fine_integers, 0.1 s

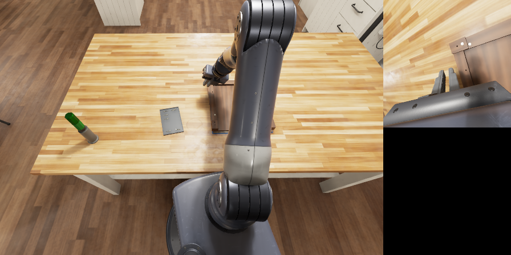R 615 -74 837, 37 26 -89, -20 -92 -35, 11. Base. Camera 8 138 1480, 50 -11 -86, -22 -98 0
61520,-7374,83740,-27593,3696,-4870,1102,0,0,0

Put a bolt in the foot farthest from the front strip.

58953,-3894,83792,-25833,6970,-2529,1102,1,13,0
